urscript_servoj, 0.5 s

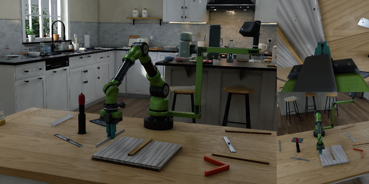R joints 17 36 5 93 -19 60 -23, 448 -108 822, -1 1 -100, -9 -100 -1, 8. Camera 1947 514 1327, -93 -31 -18, -31 95 2
servoj([0.2970, 0.6218, 0.0790, 1.6261, -0.3333, 1.0525, -0.3999])
rq_move(232)

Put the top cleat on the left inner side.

servoj([0.2995, 0.6374, 0.0772, 1.6243, -0.3303, 1.0335, -0.3968])
rq_move(255)
